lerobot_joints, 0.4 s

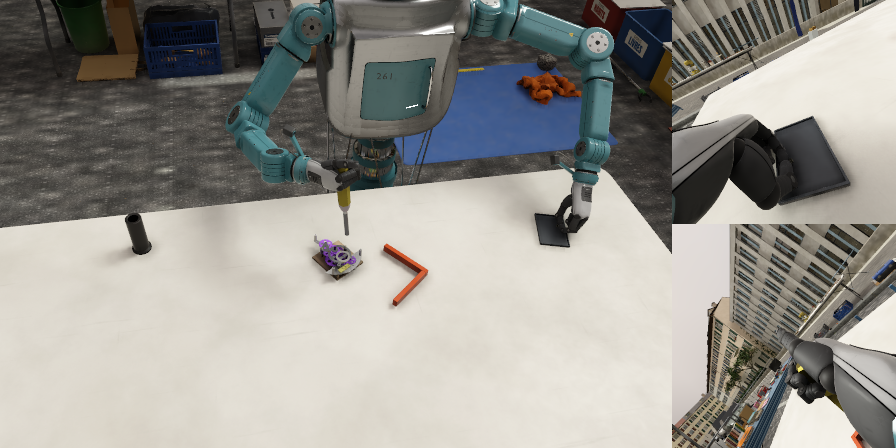R joints 28 39 -9 99 125 -44 23, 537 -185 1062, -8 98 18, 100 8 3, 0, tips 67 94 80, 22 37 67, 5 33 57. L joints 86 66 -115 83 106 -12 5, 538 378 759, -2 -30 -95, -100 7 -1, 0, tips 18 -38 106, 20 -51 108, 7 -43 71. Torso joints 261. Base. Camera 1457 -476 1876, -67 16 -72, 20 98 4
{"right_j1.pos": 27.7, "right_j2.pos": 38.5, "right_j3.pos": -9.2, "right_j4.pos": 98.9, "right_j5.pos": 125.3, "right_j6.pos": -43.5, "right_j7.pos": 22.9, "right_grip.pos": 0, "right_thumb_x.pos": 67.1, "right_thumb_y.pos": 94.2, "right_thumb_z.pos": 79.8, "right_index_x.pos": 21.8, "right_index_y.pos": 36.5, "right_index_z.pos": 66.8, "right_middle_x.pos": 5.3, "right_middle_y.pos": 33.4, "right_middle_z.pos": 57.3, "left_j1.pos": 85.8, "left_j2.pos": 65.7, "left_j3.pos": -114.9, "left_j4.pos": 83.3, "left_j5.pos": 105.7, "left_j6.pos": -11.9, "left_j7.pos": 5.3, "left_grip.pos": 0, "left_thumb_x.pos": 18.0, "left_thumb_y.pos": -38.4, "left_thumb_z.pos": 106.1, "left_index_x.pos": 19.6, "left_index_y.pos": -51.1, "left_index_z.pos": 108.0, "left_middle_x.pos": 6.7, "left_middle_y.pos": -43.3, "left_middle_z.pos": 70.6, "t1.pos": 260.5, "forward.pos": 0.0, "left.pos": 0.0, "turn_left.pos": 0.0}

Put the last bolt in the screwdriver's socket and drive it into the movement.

{"right_j1.pos": 27.8, "right_j2.pos": 38.7, "right_j3.pos": -9.4, "right_j4.pos": 99.0, "right_j5.pos": 125.1, "right_j6.pos": -43.5, "right_j7.pos": 23.0, "right_grip.pos": 0, "right_thumb_x.pos": 64.0, "right_thumb_y.pos": 96.1, "right_thumb_z.pos": 80.2, "right_index_x.pos": 22.2, "right_index_y.pos": 38.9, "right_index_z.pos": 59.9, "right_middle_x.pos": 4.9, "right_middle_y.pos": 37.9, "right_middle_z.pos": 55.4, "left_j1.pos": 87.8, "left_j2.pos": 66.5, "left_j3.pos": -115.9, "left_j4.pos": 84.8, "left_j5.pos": 103.6, "left_j6.pos": -12.6, "left_j7.pos": 7.7, "left_grip.pos": 0, "left_thumb_x.pos": 18.0, "left_thumb_y.pos": -40.9, "left_thumb_z.pos": 105.2, "left_index_x.pos": 20.0, "left_index_y.pos": -48.0, "left_index_z.pos": 106.3, "left_middle_x.pos": 6.7, "left_middle_y.pos": -43.4, "left_middle_z.pos": 67.1, "t1.pos": 260.6, "forward.pos": 0.0, "left.pos": 0.0, "turn_left.pos": 0.0}
